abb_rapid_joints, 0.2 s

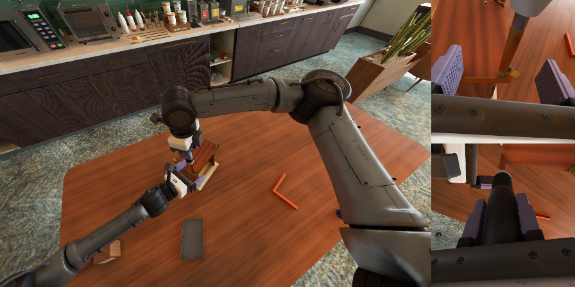R joints 100 28 -93 103 99 -89 28, 495 -74 368, 1 1 -100, 73 -69 0, 34. L joints 59 30 -88 106 14 -14 -133, 499 -63 211, 39 -88 -26, -92 -40 -1, 94. Torso joints 380. Base. Head -27 54. Camera 225 -33 760, 52 -27 -81, -45 -89 0
T_ROB_R: MoveAbsJ [100.5,28.0,-93.3,103.4,99.2,-88.8,28.3], vmax, fine, tool0;
T_ROB_R: g_MoveTo 34.1;
T_ROB_L: MoveAbsJ [58.6,30.4,-87.6,106.2,14.4,-13.8,-132.7], vmax, fine, tool0;
T_ROB_L: g_MoveTo 94.0;
Set_torso [379.8];
Set_base [0.0,0.0,0.0];
Set_head [-27.0,53.9];

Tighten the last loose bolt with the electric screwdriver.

T_ROB_R: MoveAbsJ [100.4,28.0,-93.3,103.4,99.1,-88.7,28.3], vmax, fine, tool0;
T_ROB_R: g_MoveTo 0.0;
T_ROB_L: MoveAbsJ [58.6,30.4,-87.7,106.1,14.6,-13.8,-132.6], vmax, fine, tool0;
Set_base [0.1,0.0,0.0];
Set_head [-27.1,53.9];
